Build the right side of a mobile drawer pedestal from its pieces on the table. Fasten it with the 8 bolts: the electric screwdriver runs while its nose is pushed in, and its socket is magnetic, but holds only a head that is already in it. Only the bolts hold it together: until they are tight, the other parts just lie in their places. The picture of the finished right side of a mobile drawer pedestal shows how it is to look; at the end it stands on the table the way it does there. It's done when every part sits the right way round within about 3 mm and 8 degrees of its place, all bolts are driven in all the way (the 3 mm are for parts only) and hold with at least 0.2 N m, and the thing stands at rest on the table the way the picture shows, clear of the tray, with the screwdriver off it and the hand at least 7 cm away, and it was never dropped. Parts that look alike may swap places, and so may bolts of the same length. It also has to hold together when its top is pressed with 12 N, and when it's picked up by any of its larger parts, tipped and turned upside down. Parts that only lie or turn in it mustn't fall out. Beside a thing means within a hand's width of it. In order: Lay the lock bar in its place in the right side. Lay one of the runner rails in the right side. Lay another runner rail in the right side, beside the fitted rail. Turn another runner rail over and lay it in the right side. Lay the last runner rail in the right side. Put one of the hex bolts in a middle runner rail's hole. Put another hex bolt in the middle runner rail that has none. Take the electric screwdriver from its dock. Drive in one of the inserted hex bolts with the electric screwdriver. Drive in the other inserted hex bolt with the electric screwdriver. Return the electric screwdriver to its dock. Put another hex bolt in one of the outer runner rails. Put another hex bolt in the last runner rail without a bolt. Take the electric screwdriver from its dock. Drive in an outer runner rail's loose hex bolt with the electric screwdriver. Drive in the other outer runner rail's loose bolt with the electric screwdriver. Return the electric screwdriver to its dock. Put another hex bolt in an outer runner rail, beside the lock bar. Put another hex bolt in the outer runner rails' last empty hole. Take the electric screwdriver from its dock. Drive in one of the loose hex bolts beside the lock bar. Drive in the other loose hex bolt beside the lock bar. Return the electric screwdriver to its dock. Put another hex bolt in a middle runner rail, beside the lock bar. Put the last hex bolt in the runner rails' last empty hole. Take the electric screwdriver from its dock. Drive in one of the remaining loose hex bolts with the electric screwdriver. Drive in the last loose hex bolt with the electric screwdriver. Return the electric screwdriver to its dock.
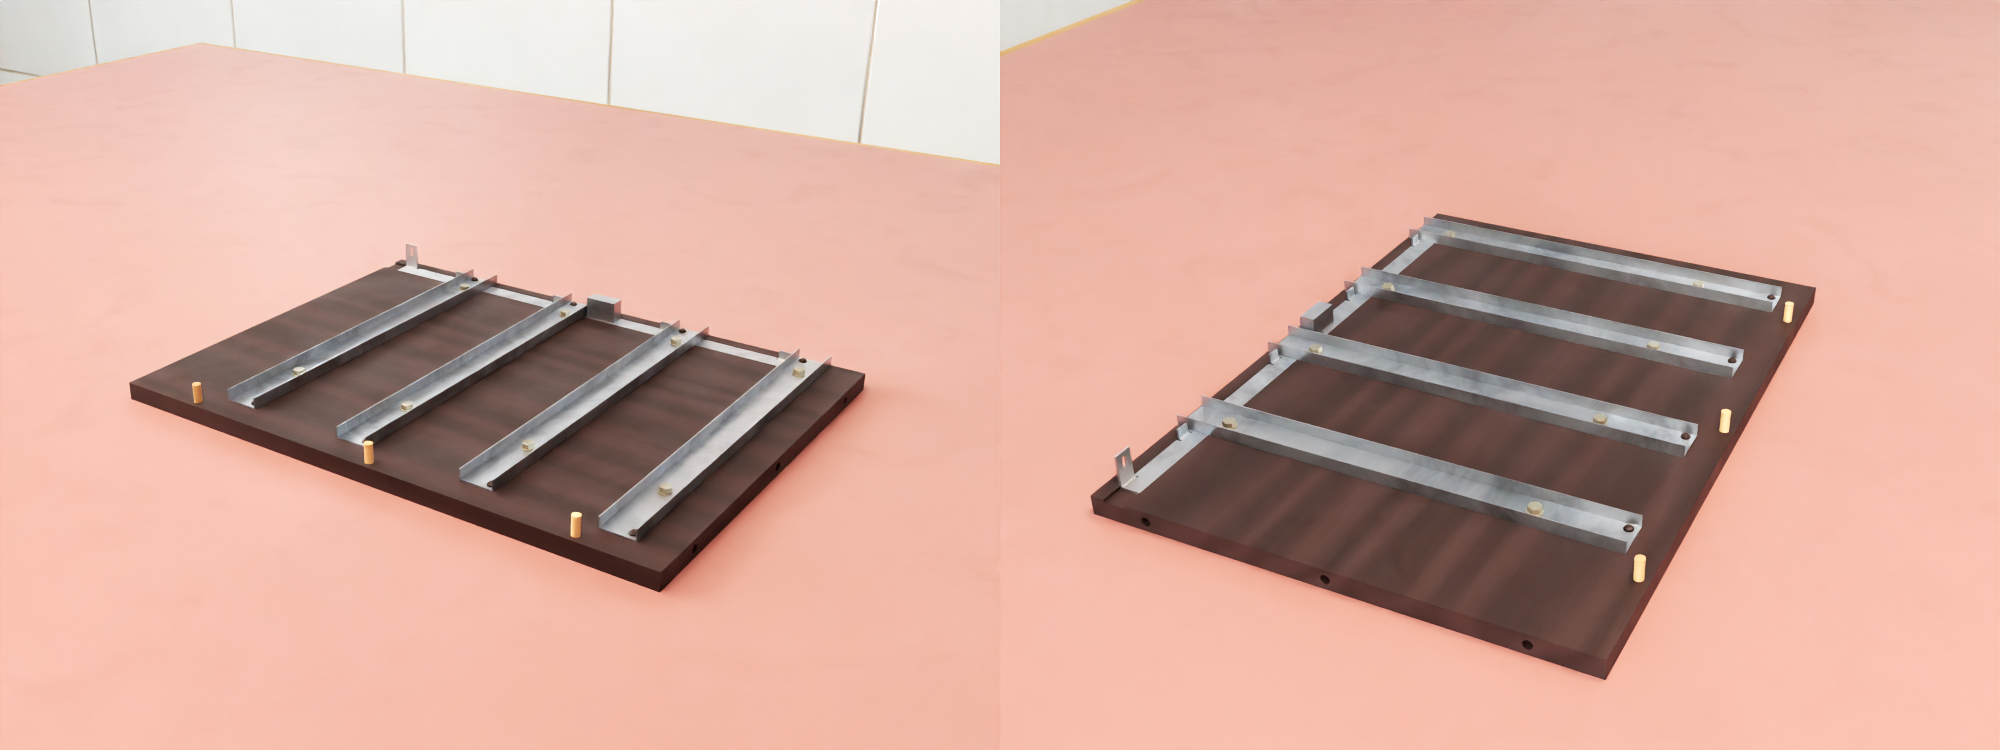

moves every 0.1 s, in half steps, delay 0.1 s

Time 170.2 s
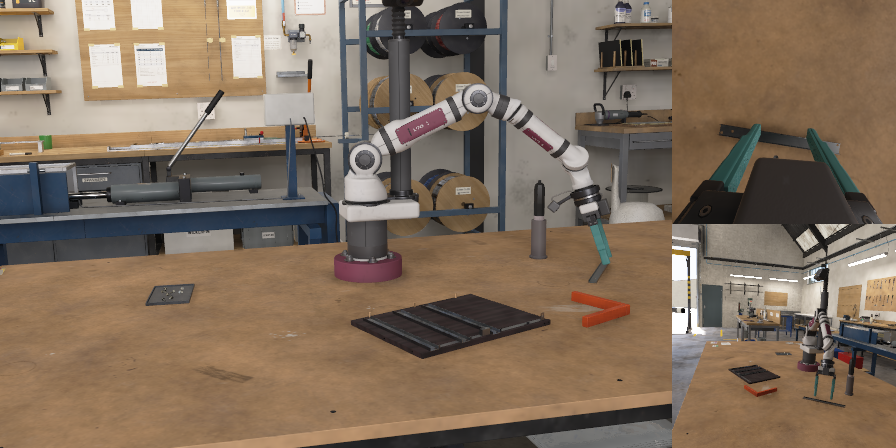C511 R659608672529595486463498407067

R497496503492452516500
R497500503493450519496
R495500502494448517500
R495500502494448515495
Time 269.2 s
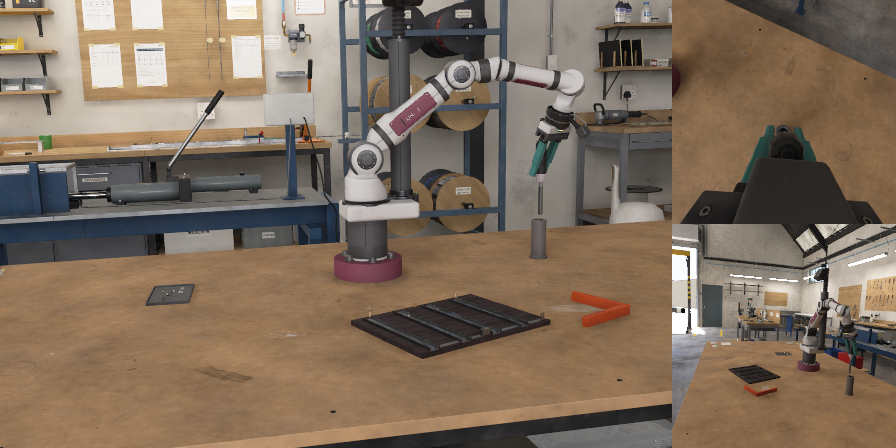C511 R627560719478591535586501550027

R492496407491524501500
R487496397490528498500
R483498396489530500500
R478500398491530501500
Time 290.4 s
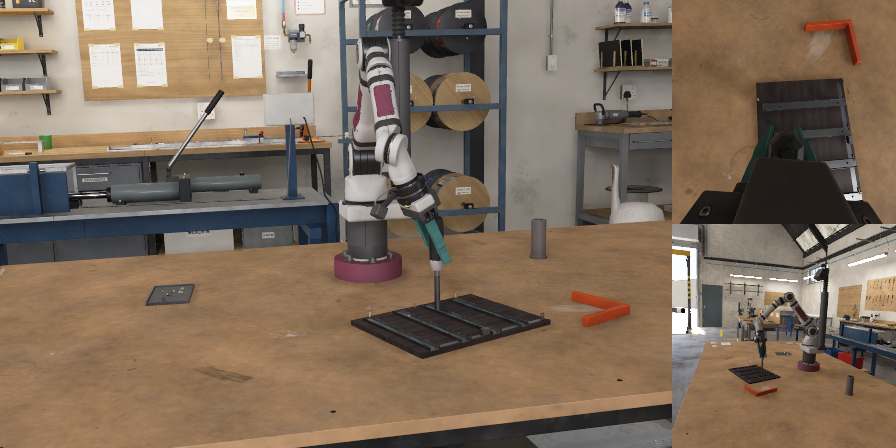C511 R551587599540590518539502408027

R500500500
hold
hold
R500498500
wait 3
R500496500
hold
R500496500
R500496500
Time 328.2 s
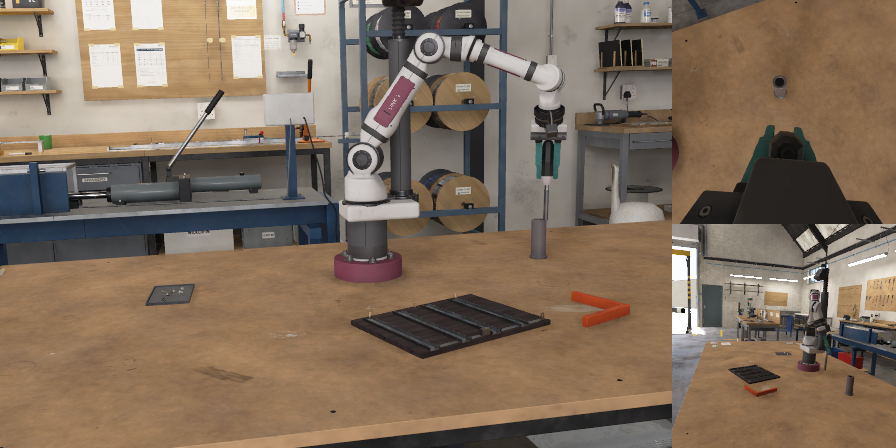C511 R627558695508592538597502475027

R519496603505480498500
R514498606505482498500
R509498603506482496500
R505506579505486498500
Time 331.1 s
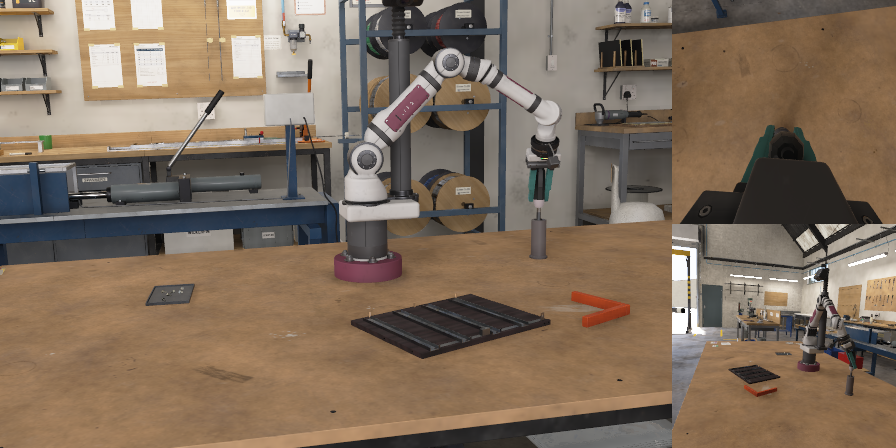C511 R630581725502591542600501492027

R498532499
R500520500
R500512500
R500506500
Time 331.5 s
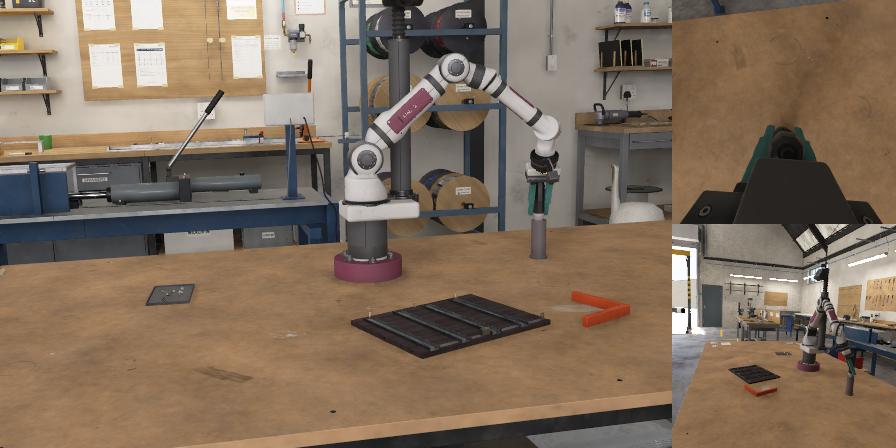C511 R630587724503591542600501492027

R500502500
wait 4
R499500502500500500527
hold
hold
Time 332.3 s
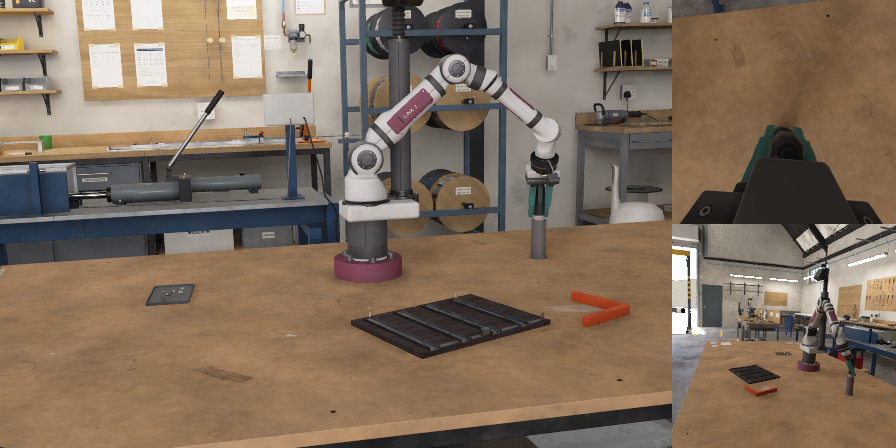C511 R630588724503591542600501492027

R500502500
hold
hold
R499496497
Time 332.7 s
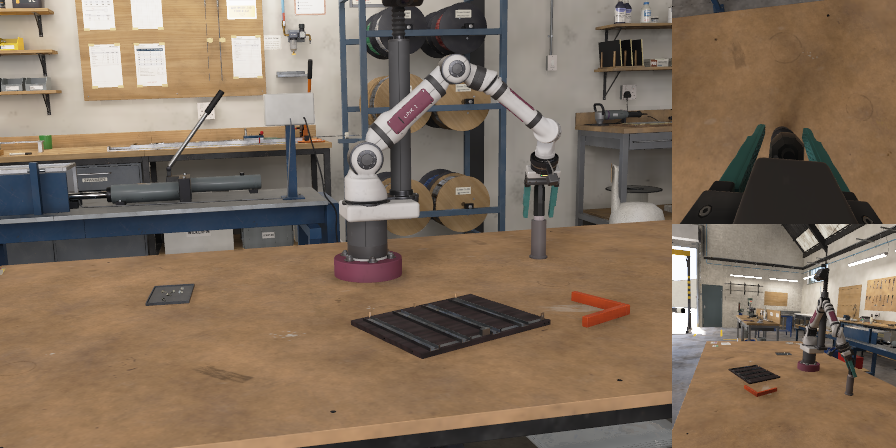C511 R630588724503591542600501492054

R498490493
R499480485
R498466471
R496456464
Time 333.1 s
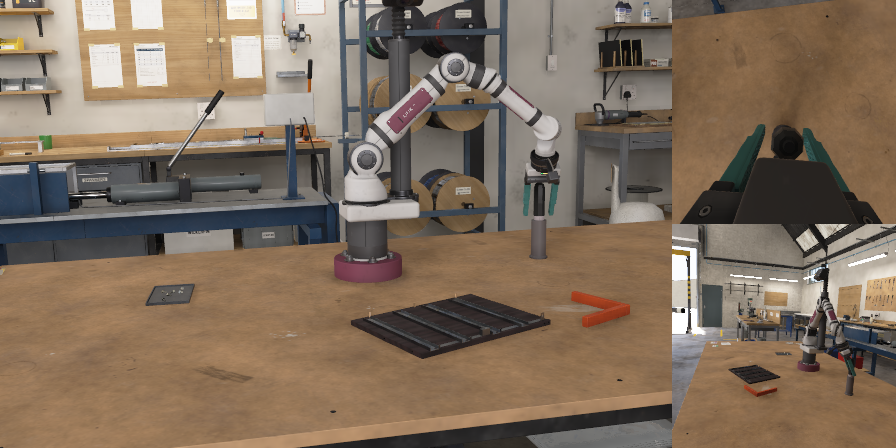C511 R630585722503591542600501492054

R497454463
R498458465
R496472475
R499484487
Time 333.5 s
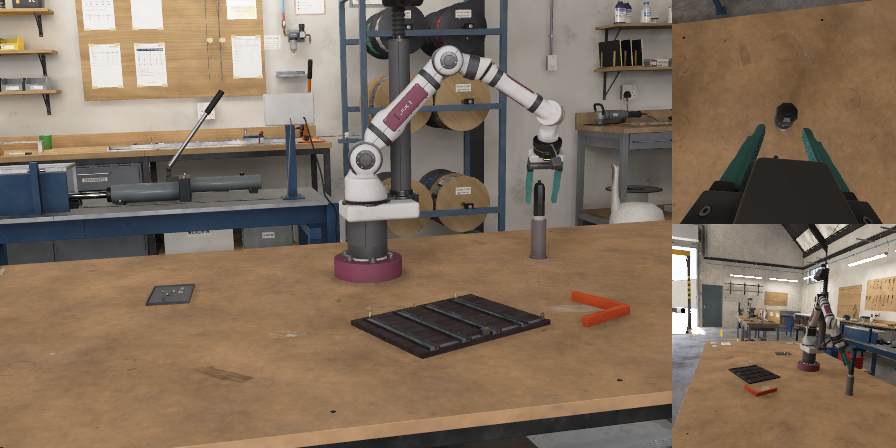C511 R629576715503591542600500492054

R500494494
hold
R500500500
hold
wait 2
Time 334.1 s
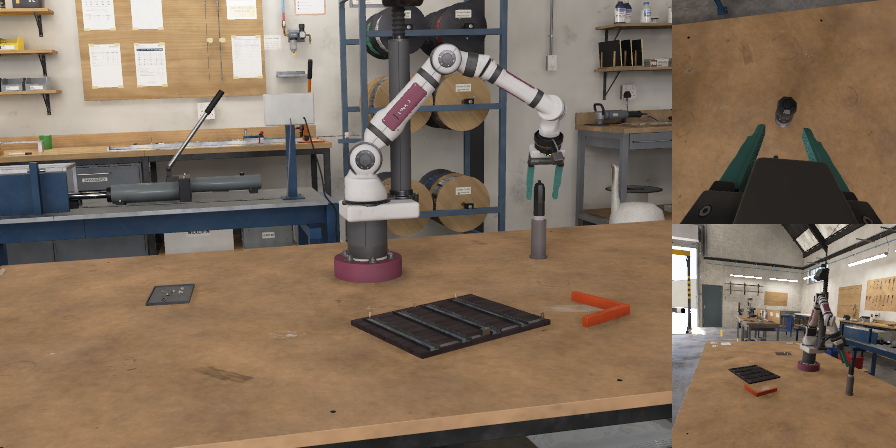C511 R629574713503591542600501492054

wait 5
R500498500
R501482498
R500464496500502500503
R498464478500512504500
R497476452500524511500
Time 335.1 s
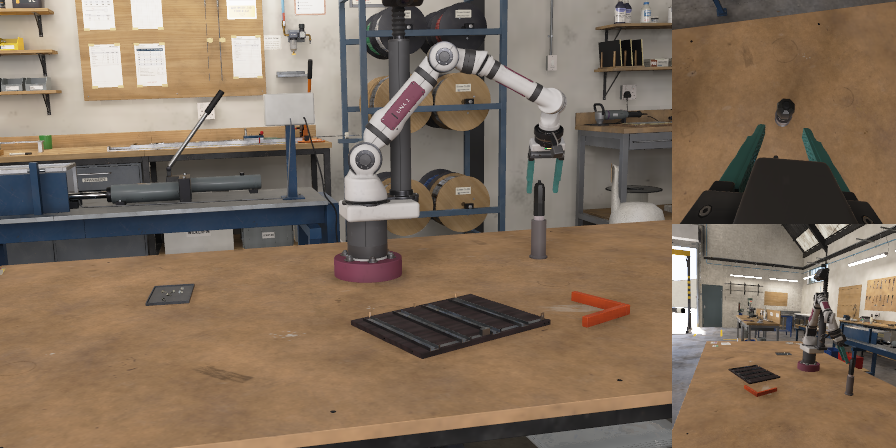C511 R629569712503591542599501490056

R493488431500536517495
R491498422499542519494
R488504419499546521500
R485506415499546521500
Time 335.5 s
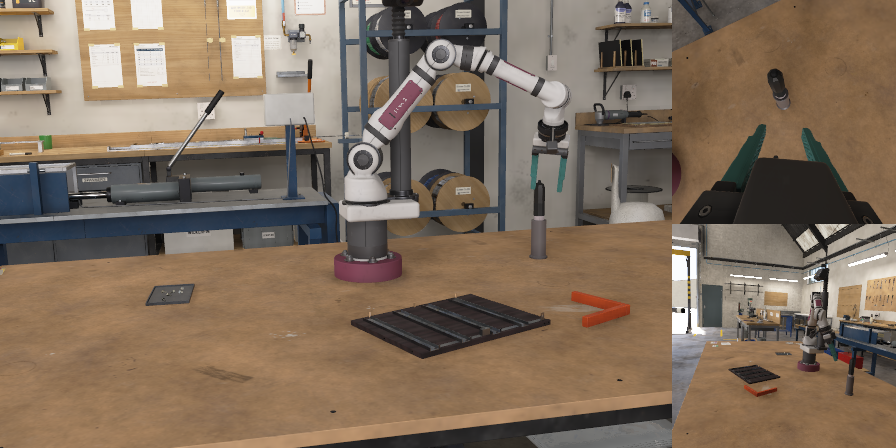C511 R628567696504591541592513463051

R482506416499546521500
R481504418499546519500
R478504421499546519500
R473506424499546521496
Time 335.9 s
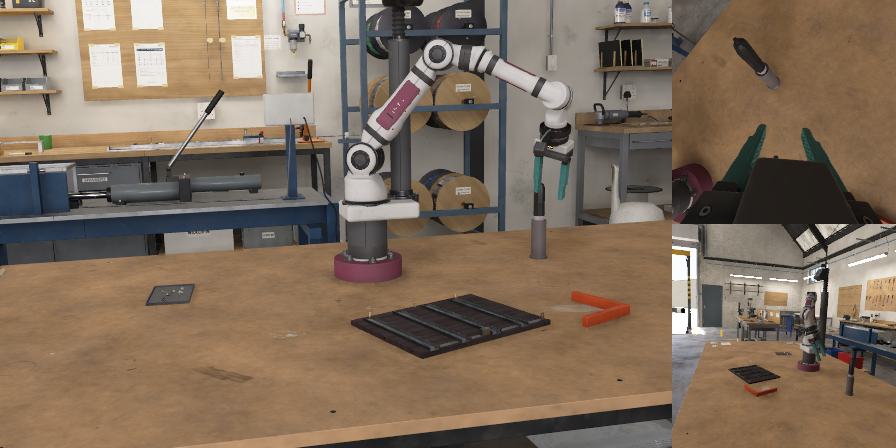C511 R624568678505591540571525434051

R470508425499546521500
R470506425499546519495
R465506427497546518500
R463506428497546518500
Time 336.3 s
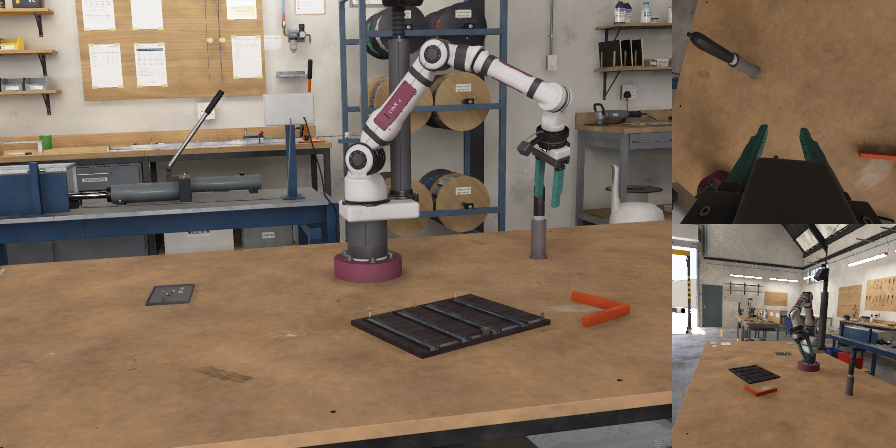C511 R618569661506592539539534414046

R458508429499546519500
R456508430499546519500
R456508435499546519503
R455508436499546519497
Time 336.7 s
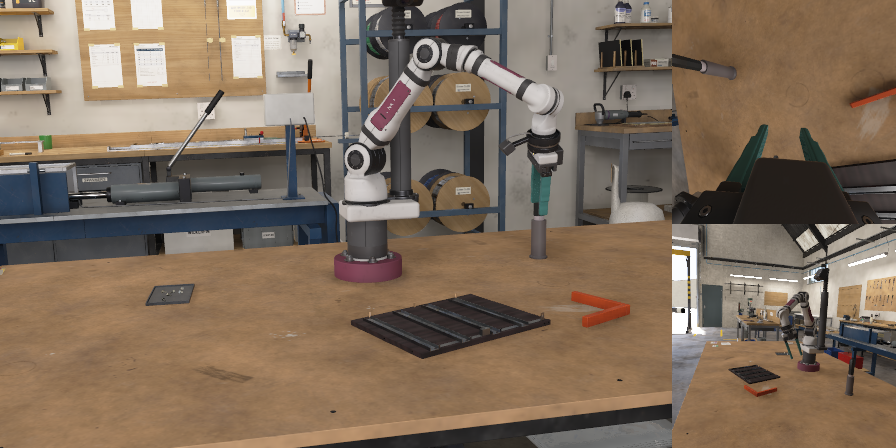C511 R608571643506593536498536407049

R455508438499548519500
R452506440500548517494
R451506441500546517500
R451508443500546517500
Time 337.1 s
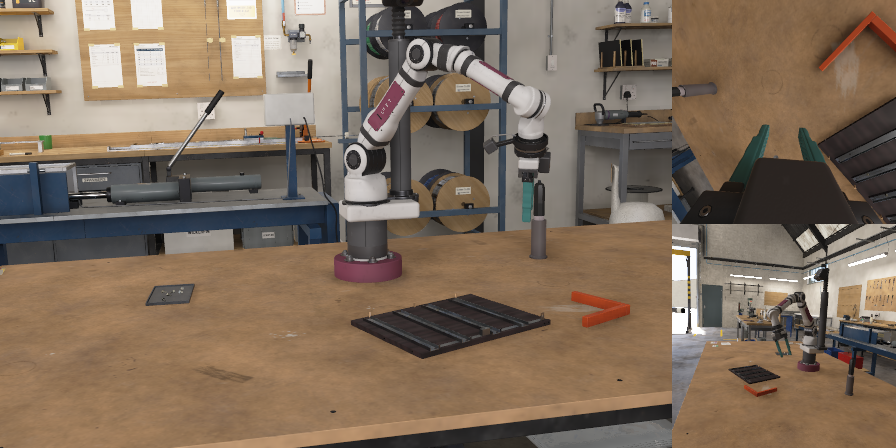C511 R598572629507594535461535415042

R448510444500548517500
R447512448500548517497
R446512450500546517507
R443512451500546517500
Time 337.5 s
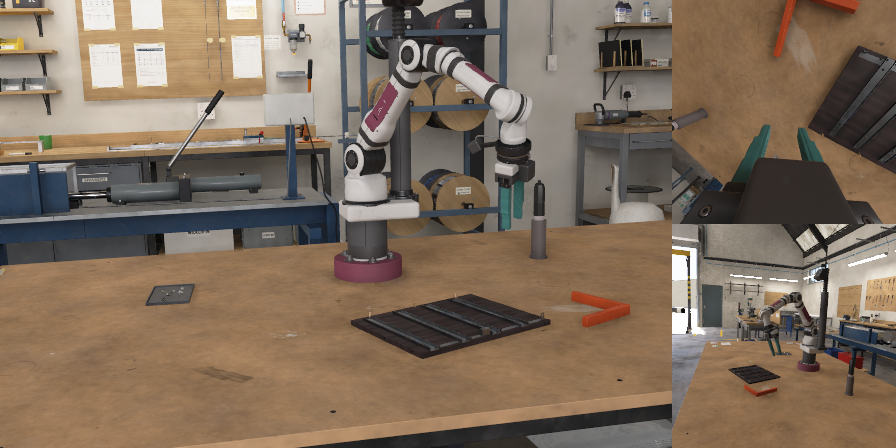C511 R587574619508594533432529432039

R441512452500548517500
R440510454500548517500
R439510458500546517500
R438510460501546515497
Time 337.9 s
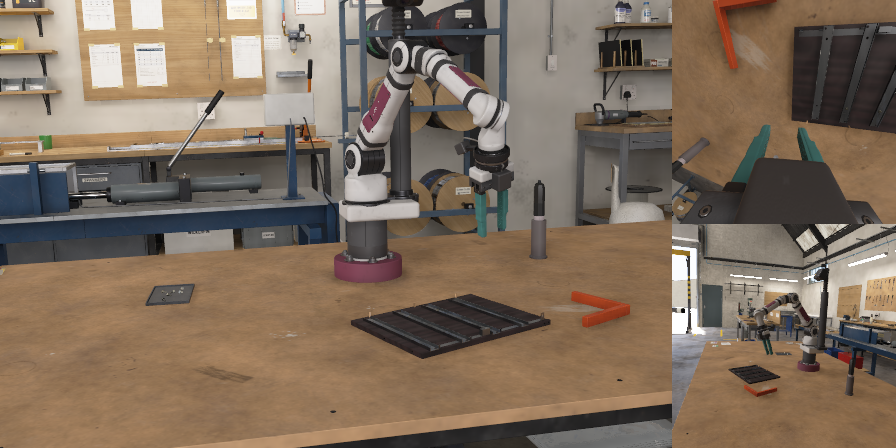C511 R574577608508595531410520462039

R439510463501546515500
R438510466501546515506
R435512467501548515500
R433512469501548515500
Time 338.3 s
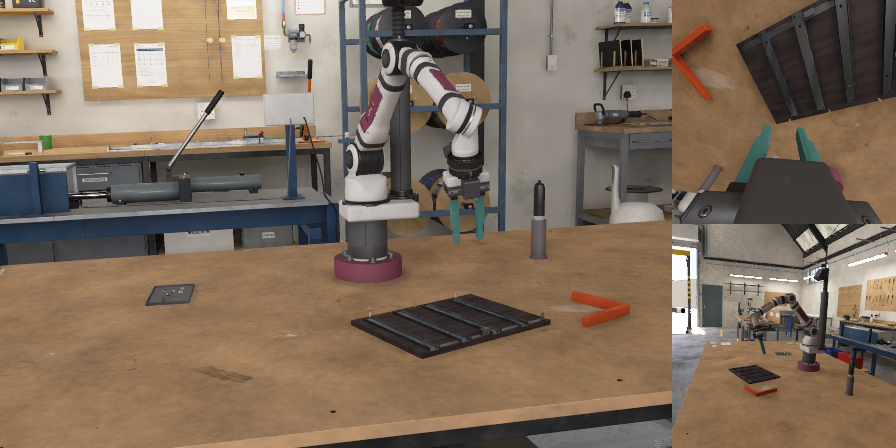C511 R558579599509595528400509501035

R432508470501546515500
R431508472501546515500
R431508474501548513500
R430508476501548513496
